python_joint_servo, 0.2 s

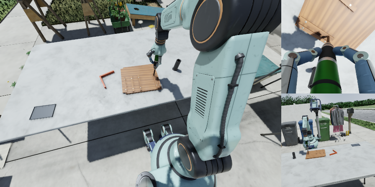R joints 4 22 88 1 60 -4, 507 -37 166, -1 0 -100, 100 -1 -1, 27, tips 0 -23 146, 19 8 146, -16 13 146. Torso joints 180. Base. Head -14 62. Camera 38 195 650, 46 -11 -88, -24 -97 0
arm.servo_j([0.076, 0.380, 1.540, 0.026, 1.040, -0.071])
arm.gripper.move(0.027)
arm.move_thumb(0.000, -0.023, 0.146)
arm.move_index(0.019, 0.008, 0.146)
arm.move_middle(-0.016, 0.013, 0.146)
torso.move(0.180)
base.move(0.000, 0.000, 0.000)
head.move(-0.245, 1.081)

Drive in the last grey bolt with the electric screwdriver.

arm.servo_j([0.076, 0.400, 1.551, 0.028, 1.014, -0.072])
arm.gripper.move(0.012)
arm.move_thumb(0.000, 0.006, 0.130)
arm.move_index(-0.015, -0.009, 0.121)
arm.move_middle(0.015, -0.009, 0.121)
head.move(-0.247, 1.079)
